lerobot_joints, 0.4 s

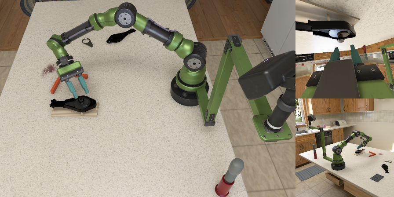R joints 16 56 14 64 -10 113 11, 466 60 103, -38 66 -65, -86 -50 -1, 37. Camera 249 765 891, -5 -64 -77, -100 8 0
{"j1.pos": 16.3, "j2.pos": 55.8, "j3.pos": 14.4, "j4.pos": 64.1, "j5.pos": -9.7, "j6.pos": 112.8, "j7.pos": 10.9, "grip.pos": 39}

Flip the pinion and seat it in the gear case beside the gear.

{"j1.pos": 8.2, "j2.pos": 52.0, "j3.pos": 13.4, "j4.pos": 62.5, "j5.pos": -25.5, "j6.pos": 110.2, "j7.pos": 2.9, "grip.pos": 43}
